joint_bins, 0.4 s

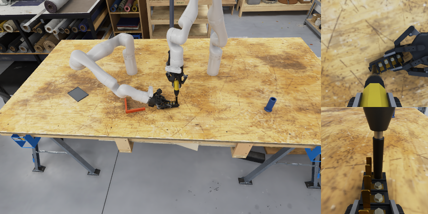R joints -27 82 -55 105 -11 22 115, 447 -11 26, -15 86 -48, 99 17 0, 36. L joints 40 28 6 92 -3 60 -17, 439 51 193, 1 0 -100, -29 -96 -1, 31. Camera 1360 70 965, -68 -10 -73, -8 99 -5

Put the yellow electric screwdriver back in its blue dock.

128 128 128 128 128 128 128 79 128 128 128 122 128 136 128 62
